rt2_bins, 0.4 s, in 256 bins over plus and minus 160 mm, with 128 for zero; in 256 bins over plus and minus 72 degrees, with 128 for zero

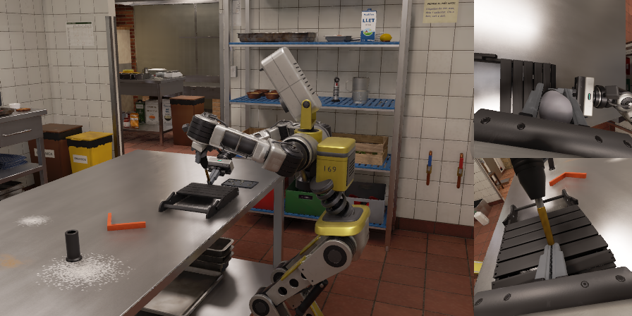R 475 -47 59, 4 88 -48, 100 -5 0, 2. L 487 12 175, 40 -42 -81, -16 -91 39, 34. Base. Camera -442 1716 653, 40 -89 -24, -91 -41 -1

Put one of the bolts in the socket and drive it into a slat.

0 128 128 128 128 128 128 255 128 130 131 128 128 128 198 128 128 128
